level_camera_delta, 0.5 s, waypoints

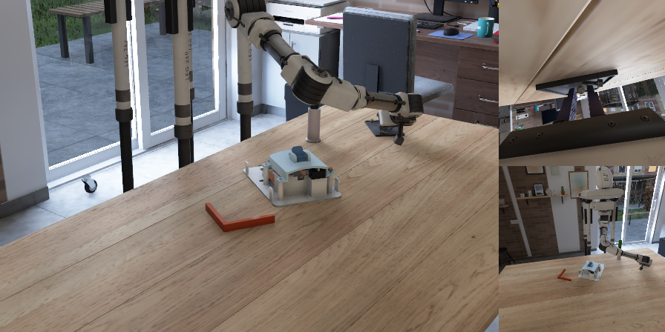R 447 760 2235, -16 56 81, -98 0 -19, 20. Base. Camera 779, 0 37 93, 100 0 0

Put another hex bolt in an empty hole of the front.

R500497500500500500480 B500500500
